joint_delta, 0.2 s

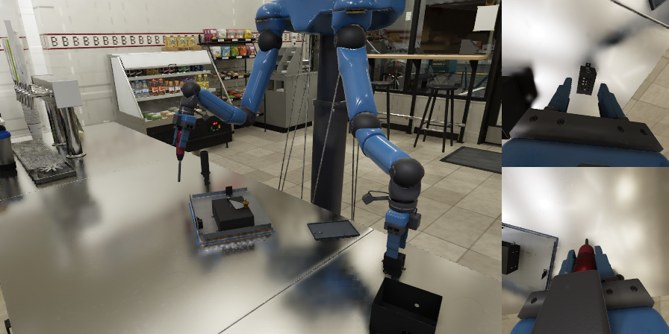R joints 0 20 105 0 -105 0, 597 -216 211, 34 -1 -94, -1 -100 0, 36. L joints 51 36 53 0 -89 48, 434 647 57, -1 0 -100, -99 -15 1, 50. Torso joints 692. Base. Camera 1239 996 597, -60 -72 -35, -76 65 -3

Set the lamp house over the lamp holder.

R500500502500498500464 L500500495500505505500 B500500500
